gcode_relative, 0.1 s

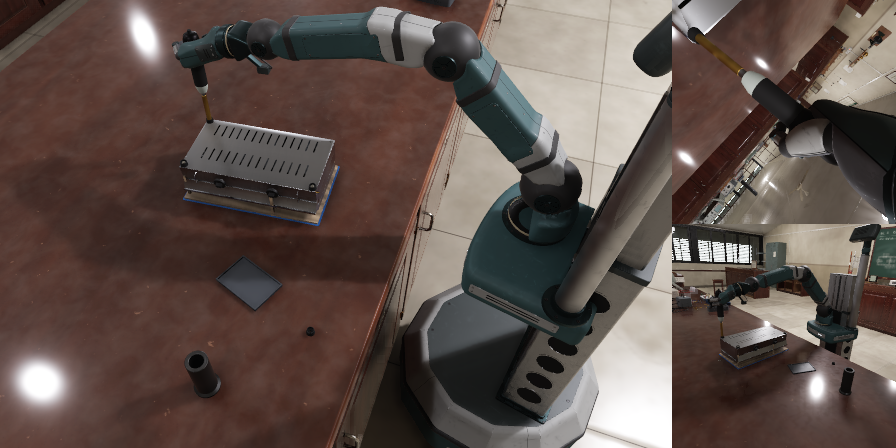R 861 135 272, 88 -43 -20, 40 90 -16, 0, tips 36 65 102, 20 36 72, 5 35 70. Base. Camera 13 847 944, 34 -53 -78, -84 -53 -1

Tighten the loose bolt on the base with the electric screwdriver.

G91 G1 X-0.2 Y0.0 Z-0.4
